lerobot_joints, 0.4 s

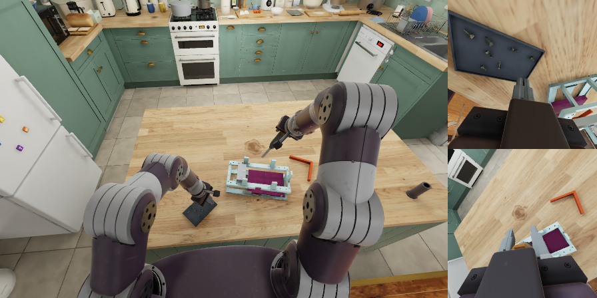R joints 15 25 11 105 94 5 -70, 573 -308 348, 62 -7 -78, -50 -81 -32, 35. L joints -15 44 63 54 56 21 17, 431 24 42, 3 -31 -95, 82 -53 20, 2. Torso joints 804. Base. Camera 21 -9 915, 64 -6 -76, -9 -100 0
{"right_j1.pos": 15.2, "right_j2.pos": 25.4, "right_j3.pos": 11.3, "right_j4.pos": 105.2, "right_j5.pos": 94.2, "right_j6.pos": 5.0, "right_j7.pos": -70.5, "right_grip.pos": 38, "left_j1.pos": -14.5, "left_j2.pos": 44.5, "left_j3.pos": 62.7, "left_j4.pos": 53.9, "left_j5.pos": 55.6, "left_j6.pos": 20.8, "left_j7.pos": 17.3, "left_grip.pos": 2, "t1.pos": 803.6, "forward.pos": 0.0, "left.pos": 0.0, "turn_left.pos": 0.0}

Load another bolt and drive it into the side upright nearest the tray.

{"right_j1.pos": 18.4, "right_j2.pos": 8.3, "right_j3.pos": 26.3, "right_j4.pos": 112.7, "right_j5.pos": 101.4, "right_j6.pos": 17.4, "right_j7.pos": -78.7, "right_grip.pos": 27, "left_j1.pos": -10.6, "left_j2.pos": 45.1, "left_j3.pos": 62.0, "left_j4.pos": 55.9, "left_j5.pos": 68.9, "left_j6.pos": 28.8, "left_j7.pos": 30.6, "left_grip.pos": 0, "t1.pos": 795.1, "forward.pos": 0.0, "left.pos": 0.2, "turn_left.pos": 0.0}
